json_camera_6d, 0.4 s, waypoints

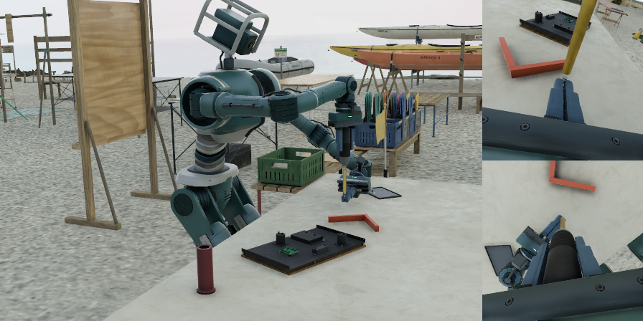R 353 -46 2074, 3 98 19, -88 12 -47, 36. L 363 131 2121, -45 46 -76, -88 -7 47, 2. Base. Camera 1379, -3 -98 -20
{"right": {"position": [0.353, -0.046, 2.074], "rotation": [0.480, 0.157, -0.863, -0.877, 0.118, -0.466], "gripper": 0.036}, "left": {"position": [0.363, 0.131, 2.121], "rotation": [-0.165, -0.883, -0.440, -0.878, -0.072, 0.474], "gripper": 0.002}, "base": [0.000, 0.000, 0.000]}

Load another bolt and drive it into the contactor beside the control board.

{"right": {"position": [0.353, -0.048, 2.074], "rotation": [0.475, 0.158, -0.865, -0.879, 0.118, -0.461], "gripper": 0.000}, "left": {"position": [0.363, 0.126, 2.119], "rotation": [-0.162, -0.880, -0.446, -0.879, -0.076, 0.470], "gripper": 0.000}, "base": [0.000, 0.000, 0.000]}
